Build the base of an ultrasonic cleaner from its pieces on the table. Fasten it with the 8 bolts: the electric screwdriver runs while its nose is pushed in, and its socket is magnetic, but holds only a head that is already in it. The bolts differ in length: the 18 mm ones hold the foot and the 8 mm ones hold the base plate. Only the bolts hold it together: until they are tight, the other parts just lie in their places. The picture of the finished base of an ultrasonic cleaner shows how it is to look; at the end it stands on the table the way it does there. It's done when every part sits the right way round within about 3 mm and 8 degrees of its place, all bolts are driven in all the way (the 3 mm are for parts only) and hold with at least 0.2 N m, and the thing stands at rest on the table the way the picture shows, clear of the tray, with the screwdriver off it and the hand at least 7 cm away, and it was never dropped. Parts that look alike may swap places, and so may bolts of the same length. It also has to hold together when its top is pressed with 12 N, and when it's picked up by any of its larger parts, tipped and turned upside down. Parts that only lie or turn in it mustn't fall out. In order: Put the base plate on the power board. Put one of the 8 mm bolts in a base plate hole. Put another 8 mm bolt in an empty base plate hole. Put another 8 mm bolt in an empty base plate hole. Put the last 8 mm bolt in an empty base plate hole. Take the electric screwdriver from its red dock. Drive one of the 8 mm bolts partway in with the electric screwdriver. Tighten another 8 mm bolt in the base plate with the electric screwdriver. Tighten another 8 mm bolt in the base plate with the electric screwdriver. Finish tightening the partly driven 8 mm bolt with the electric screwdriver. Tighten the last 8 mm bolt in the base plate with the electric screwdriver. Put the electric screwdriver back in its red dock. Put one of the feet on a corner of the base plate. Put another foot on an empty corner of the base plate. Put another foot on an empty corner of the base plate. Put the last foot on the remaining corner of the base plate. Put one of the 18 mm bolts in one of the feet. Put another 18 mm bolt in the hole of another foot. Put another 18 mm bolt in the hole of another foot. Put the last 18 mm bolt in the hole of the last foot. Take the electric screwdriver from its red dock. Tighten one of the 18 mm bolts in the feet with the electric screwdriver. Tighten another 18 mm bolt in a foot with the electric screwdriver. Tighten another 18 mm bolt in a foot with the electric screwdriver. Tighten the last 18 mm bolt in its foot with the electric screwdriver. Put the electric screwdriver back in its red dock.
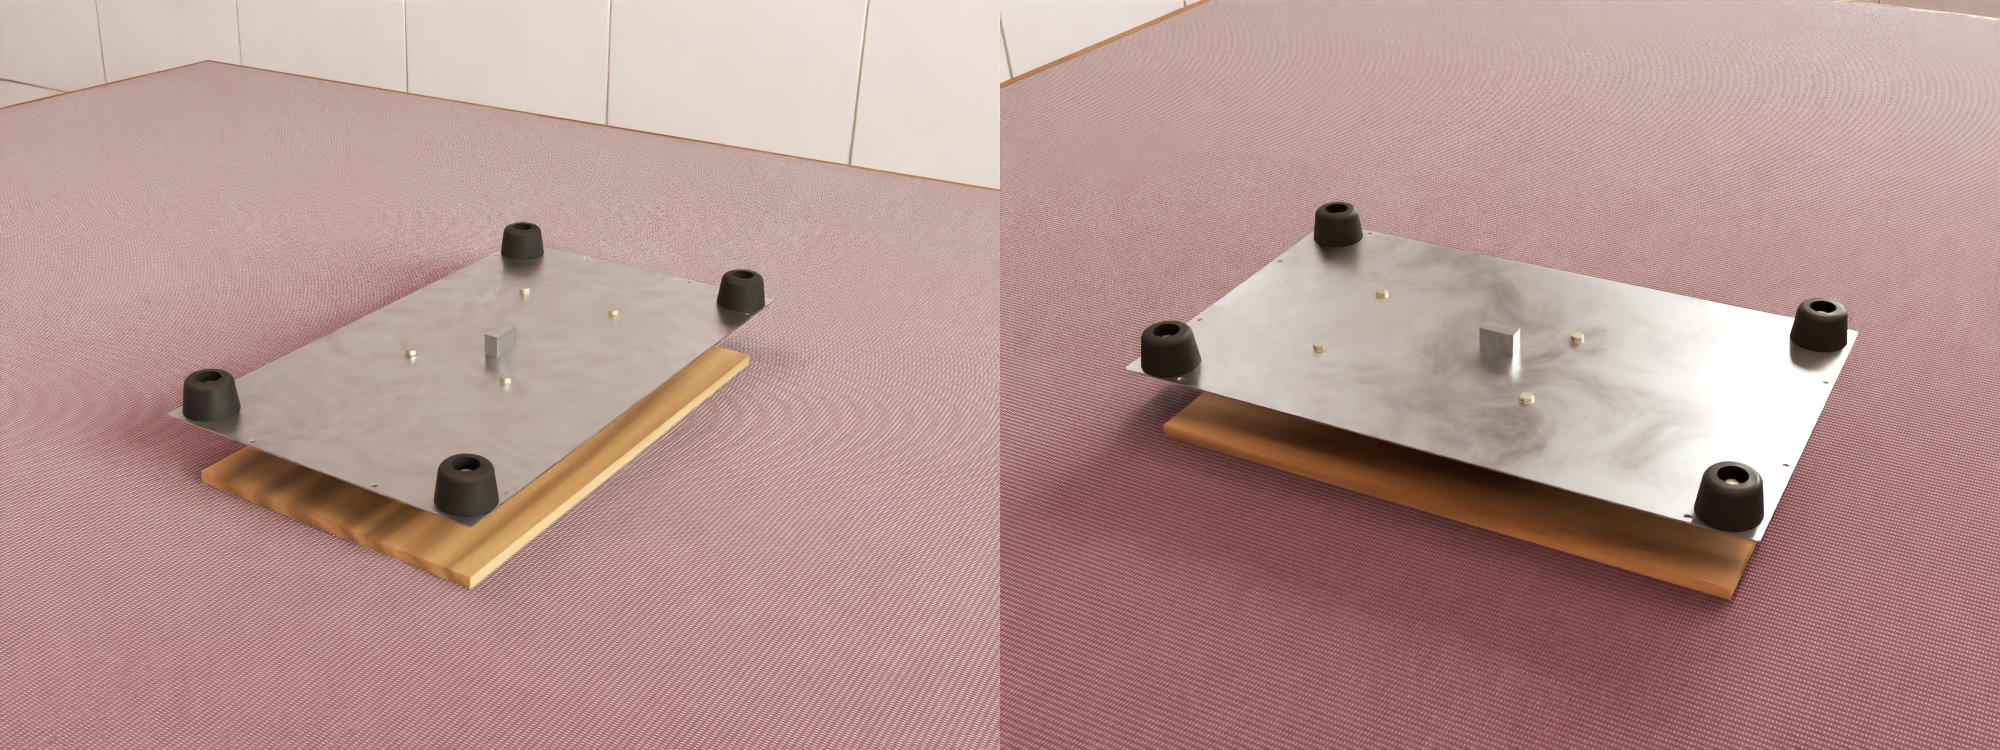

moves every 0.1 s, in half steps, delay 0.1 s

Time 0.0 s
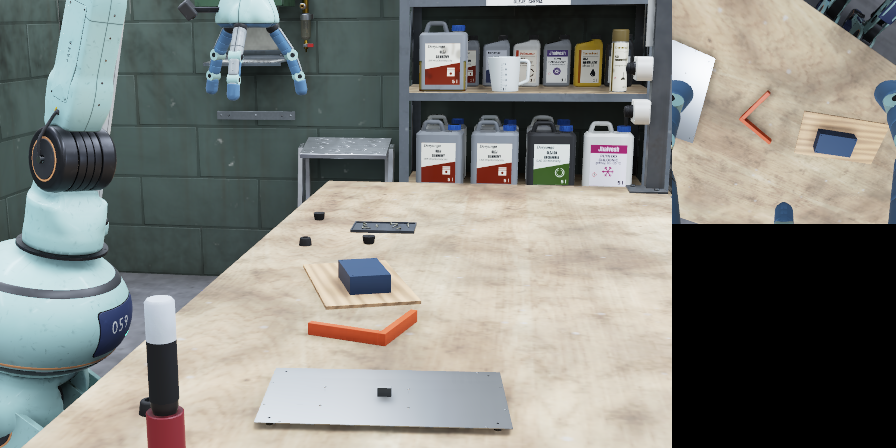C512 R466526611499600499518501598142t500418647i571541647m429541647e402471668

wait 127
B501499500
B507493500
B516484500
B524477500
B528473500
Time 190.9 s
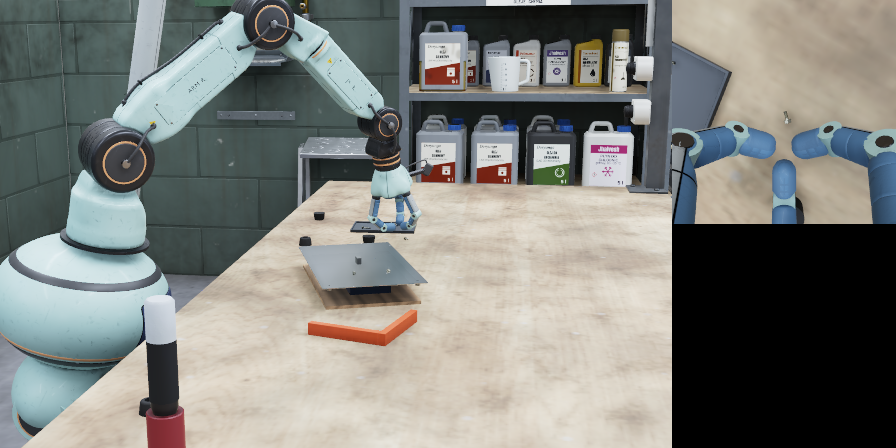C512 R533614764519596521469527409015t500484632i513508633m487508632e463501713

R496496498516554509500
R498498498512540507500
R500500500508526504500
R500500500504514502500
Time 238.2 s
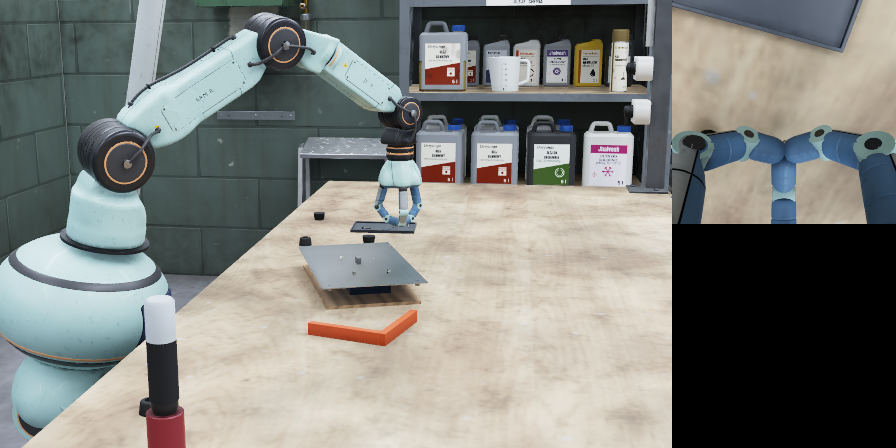C512 R535614758500600499591500458001t500492632i508504632m493504631e469511718

R521530437500502500500
R514532459
R507528480
R502518494
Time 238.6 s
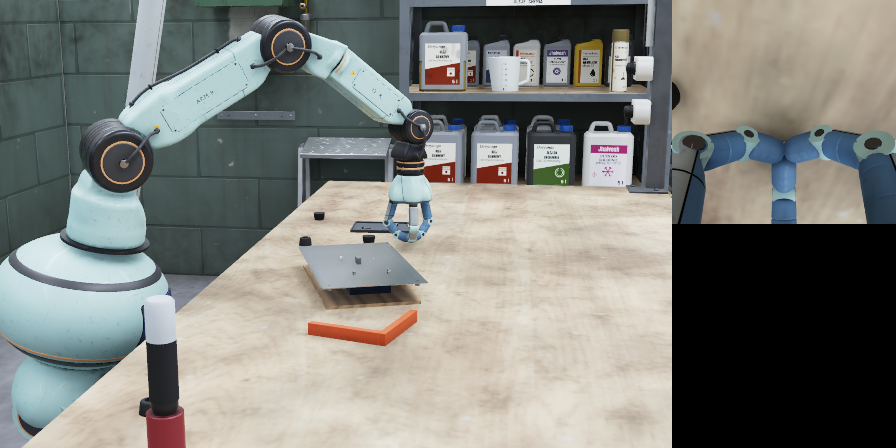C512 R538621749500600499591500458001t500492632i508504632m493504631e472513714

R500508500m503498498
Ri496498497
R500502500
Rt500501499i498499498m502499499
Rt500499500i501500500m500501500
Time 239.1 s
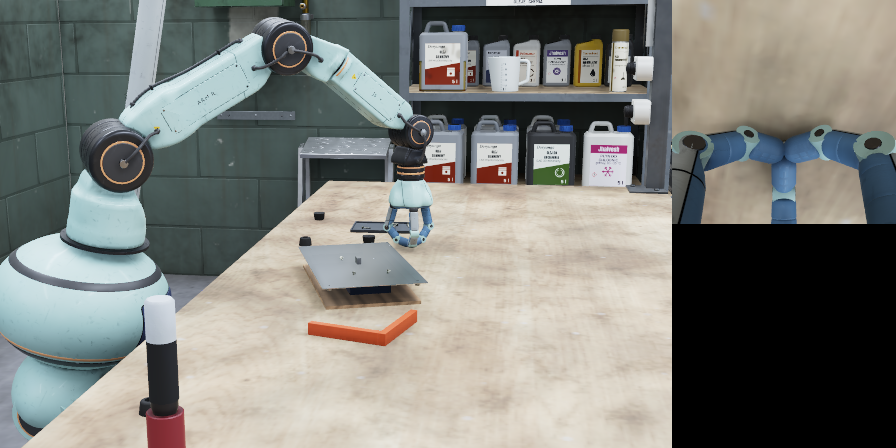C512 R538622749500600499591500458001t500491632i508504632m493504631e472513714

Rt500497500i502501500m498501500
Rt500495500i504502500m496502500
Rt500494500i505503500m494503500
Rm495503501
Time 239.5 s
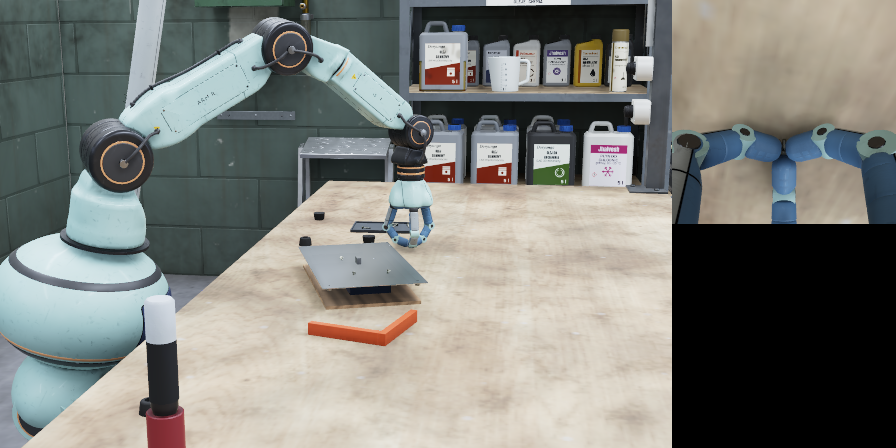C512 R538622749500600499591500458011t500486632i512506632m489506631e472513714

Rt500497501i503502501
hold
Rm499501501
hold
R500496500
R500492500500502500500t500501500i499500500m500500501
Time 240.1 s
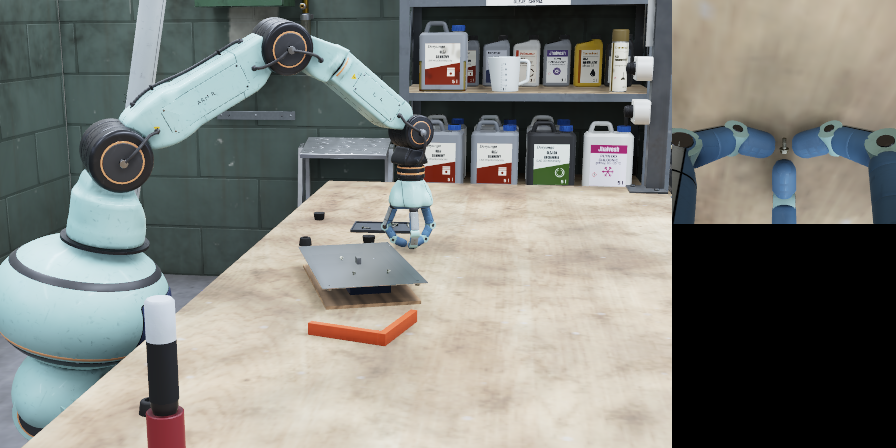C512 R538622749500600499591500458015t500484633i514508633m487508632e472513714

R498488500502508500500
R498484498506518500500
R500484494510532502500
R500486492514544503500
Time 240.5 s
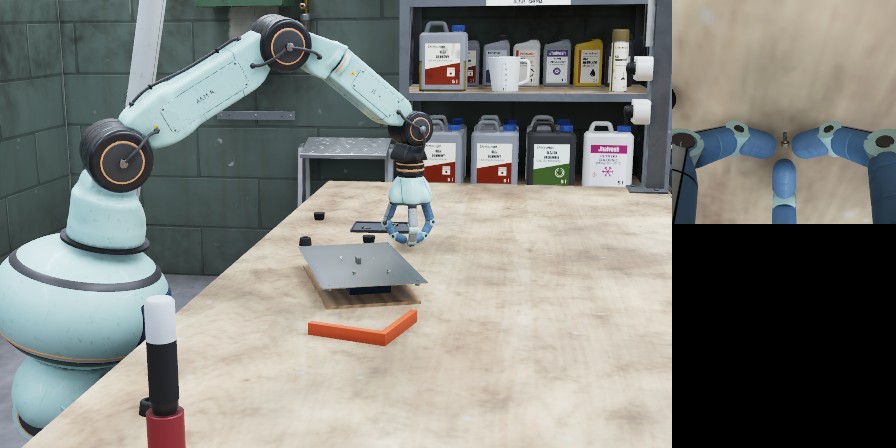C512 R538619748500600502586501449014t500485633i513508633m487508633e471511712

R498488492516554507500
R498488492518562509500
R498490492521564511500
R498490490521564513500
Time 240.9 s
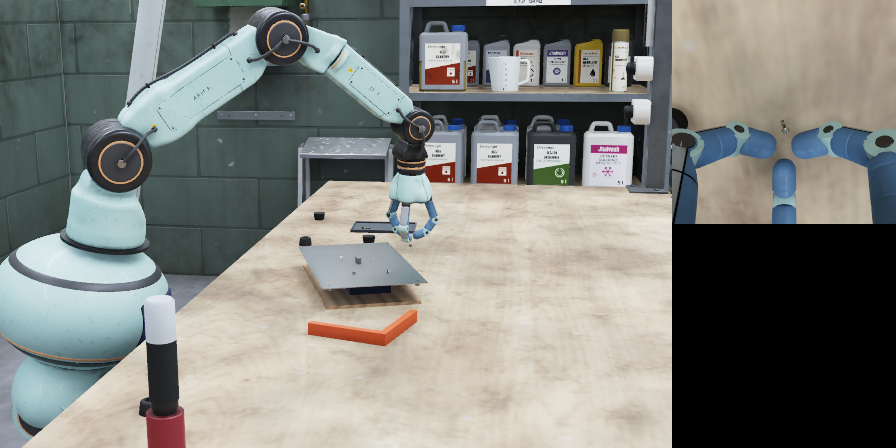C512 R537616747499599515557513419014t500485633i513508633m487508633e470507707

R498492490519558515500
R500494492515550515500
R500494496513538511500
R500496498508526510500
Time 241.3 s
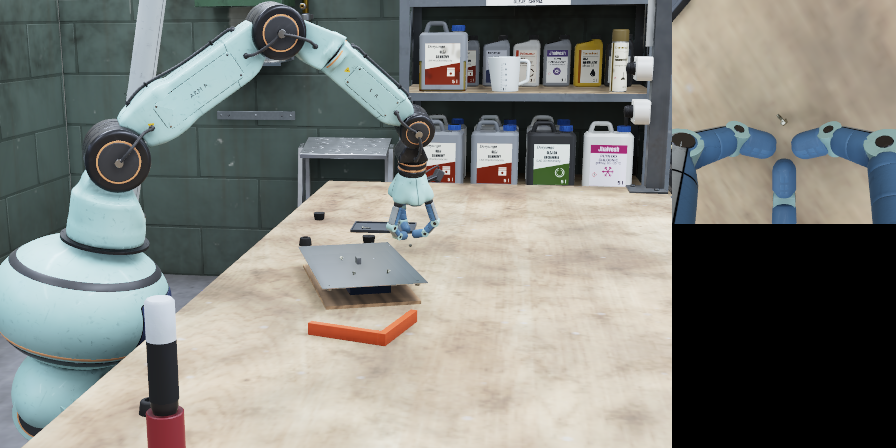C512 R537615746498596528518528406014t500485633i513508633m487508633e470505702

R500498498504512506500
R500500500502504502500
hold
hold
